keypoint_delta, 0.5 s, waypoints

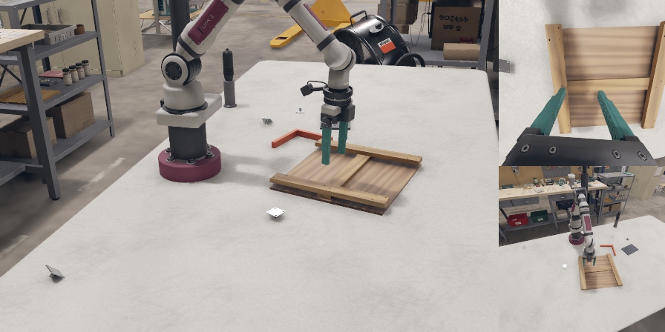R 187 565 1303, -2 100 6, 62 -3 78, 63. Camera 1419, -1 41 91, 100 4 0

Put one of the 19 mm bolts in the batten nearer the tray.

R547490609466501552525488529
